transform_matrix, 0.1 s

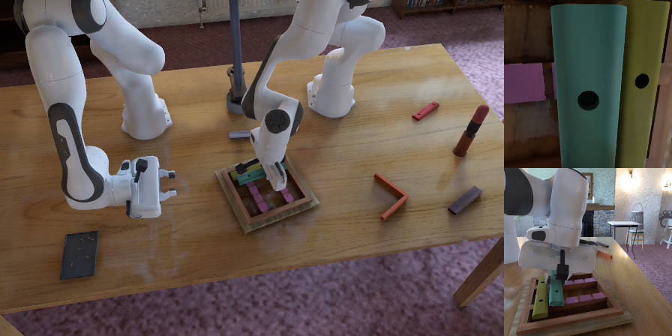R 481 -265 166, 0 100 0, 100 0 0, 50. L 389 32 59, -20 -5 -98, -95 -24 21, 31. Camera 1261 -161 1137, -63 11 -77, 16 99 0
right matrix: 0.000 1.000 -0.002 0.481 -0.002 0.002 1.000 -0.265 1.000 0.000 0.002 0.166; gripper: 0.050
left matrix: 0.245 -0.948 -0.204 0.389 -0.970 -0.240 -0.049 0.032 -0.003 0.210 -0.978 0.059; gripper: 0.031

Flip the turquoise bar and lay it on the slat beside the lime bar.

right matrix: 0.000 1.000 -0.001 0.481 -0.002 0.001 1.000 -0.265 1.000 0.000 0.002 0.166
left matrix: 0.250 -0.947 -0.204 0.390 -0.968 -0.245 -0.050 0.031 -0.002 0.210 -0.978 0.058; gripper: 0.025
